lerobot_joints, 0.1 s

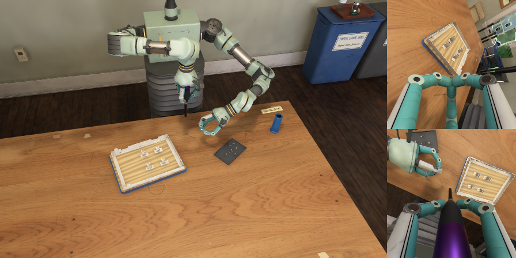R joints 117 11 -97 80 -103 116 -61, 501 -14 317, 0 -3 -100, 1 -100 3, 24, tips 0 -22 144, 17 9 144, -17 9 144. L joints 58 41 -60 96 -90 62 -66, 536 52 139, 10 -86 -50, 3 -50 87, 0, tips 0 8 131, 7 -4 131, -6 -4 131. Torso joints 300. Base. Camera 1464 -190 1165, -67 15 -73, 20 98 2
{"right_j1.pos": 117.1, "right_j2.pos": 10.8, "right_j3.pos": -97.1, "right_j4.pos": 80.2, "right_j5.pos": -103.2, "right_j6.pos": 115.7, "right_j7.pos": -61.1, "right_grip.pos": 17, "right_thumb_x.pos": 0.0, "right_thumb_y.pos": -21.6, "right_thumb_z.pos": 144.4, "right_index_x.pos": 16.9, "right_index_y.pos": 9.0, "right_index_z.pos": 144.4, "right_middle_x.pos": -17.3, "right_middle_y.pos": 8.9, "right_middle_z.pos": 144.4, "left_j1.pos": 58.5, "left_j2.pos": 40.9, "left_j3.pos": -59.9, "left_j4.pos": 96.0, "left_j5.pos": -89.7, "left_j6.pos": 62.0, "left_j7.pos": -65.5, "left_grip.pos": 0, "left_thumb_x.pos": 0.0, "left_thumb_y.pos": 8.2, "left_thumb_z.pos": 131.2, "left_index_x.pos": 7.1, "left_index_y.pos": -4.1, "left_index_z.pos": 131.3, "left_middle_x.pos": -6.4, "left_middle_y.pos": -3.6, "left_middle_z.pos": 130.8, "t1.pos": 300.5, "forward.pos": 0.0, "left.pos": 0.0, "turn_left.pos": 0.0}

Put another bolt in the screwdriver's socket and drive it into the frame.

{"right_j1.pos": 116.0, "right_j2.pos": 7.5, "right_j3.pos": -97.0, "right_j4.pos": 78.0, "right_j5.pos": -103.3, "right_j6.pos": 114.5, "right_j7.pos": -61.2, "right_grip.pos": 7, "right_thumb_x.pos": 2.0, "right_thumb_y.pos": 3.4, "right_thumb_z.pos": 129.5, "right_index_x.pos": -15.1, "right_index_y.pos": -11.9, "right_index_z.pos": 116.4, "right_middle_x.pos": 5.7, "right_middle_y.pos": -6.0, "right_middle_z.pos": 128.4, "left_j1.pos": 51.2, "left_j2.pos": 40.0, "left_j3.pos": -54.3, "left_j4.pos": 97.4, "left_j5.pos": -84.1, "left_j6.pos": 56.5, "left_j7.pos": -89.1, "left_grip.pos": 0, "left_thumb_x.pos": 0.0, "left_thumb_y.pos": 6.9, "left_thumb_z.pos": 130.3, "left_index_x.pos": 4.3, "left_index_y.pos": -2.2, "left_index_z.pos": 129.2, "left_middle_x.pos": -5.5, "left_middle_y.pos": -2.9, "left_middle_z.pos": 129.2, "t1.pos": 300.5, "forward.pos": 0.0, "left.pos": -0.1, "turn_left.pos": 0.0}
